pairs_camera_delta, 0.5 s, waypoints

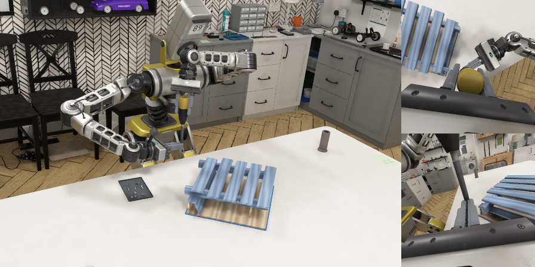R -85 47 1749, 82 -11 56, 55 39 -74, 2. L -68 -86 1684, -13 99 0, -98 -13 12, 36. Base. Camera 944, 7 -90 -42

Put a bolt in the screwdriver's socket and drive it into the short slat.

R: position x=+0 y=-1 z=+0 rotation rx=+0.2 ry=+0.1 rz=-0.3 grip=-2 | L: position x=+0 y=-4 z=-2 rotation rx=+0.1 ry=+0.1 rz=+0.0 grip=-10 | base forward=+0 left=+0 turn_left=+0.0
